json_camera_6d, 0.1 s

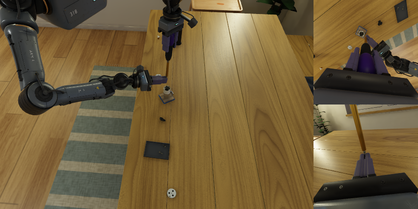R 36 -119 1008, 96 -8 28, 24 75 -62, 2. L 52 -241 868, -3 65 76, -71 52 -48, 34. Base. Camera 918, 0 -58 -81
{"right": {"position": [0.036, -0.119, 1.008], "rotation": [0.166, -0.658, -0.734, 0.243, 0.749, -0.616], "gripper": 0.002}, "left": {"position": [0.052, -0.241, 0.868], "rotation": [0.706, 0.552, -0.444, -0.707, 0.523, -0.475], "gripper": 0.034}, "base": [0.000, 0.000, 0.000]}

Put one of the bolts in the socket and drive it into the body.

{"right": {"position": [0.036, -0.120, 1.007], "rotation": [0.166, -0.658, -0.734, 0.243, 0.749, -0.616], "gripper": 0.004}, "left": {"position": [0.052, -0.242, 0.867], "rotation": [0.706, 0.552, -0.444, -0.707, 0.523, -0.475], "gripper": 0.000}, "base": [0.000, 0.000, 0.000]}
